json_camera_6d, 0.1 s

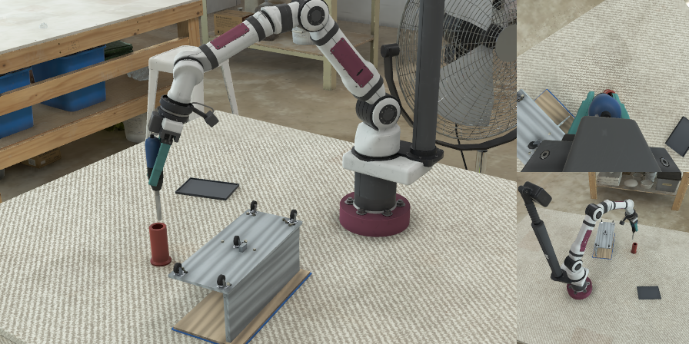R -222 8 1617, -34 89 31, -20 -39 90, 32. Camera 887, -3 -91 -41
{"arm": {"position": [-0.222, 0.008, 1.617], "rotation": [-0.921, -0.238, -0.309, -0.200, -0.394, 0.897], "gripper": 0.032}}

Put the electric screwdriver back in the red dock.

{"arm": {"position": [-0.229, 0.009, 1.647], "rotation": [-0.929, -0.257, -0.266, -0.148, -0.399, 0.905], "gripper": 0.023}}
